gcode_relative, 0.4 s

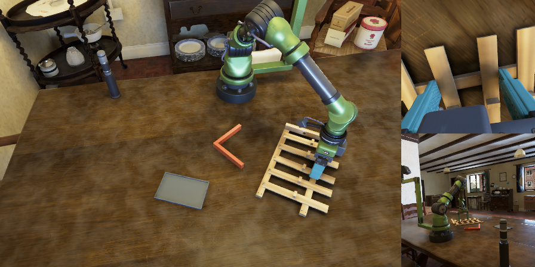R 430 167 785, 4 -3 -100, 81 -59 4, 84. Camera 884 -242 1508, -66 6 -74, 14 99 -4

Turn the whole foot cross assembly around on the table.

G91 G1 X-2.3 Y2.8 Z8.8 A0.7 B0.9 C0.1 S74.3
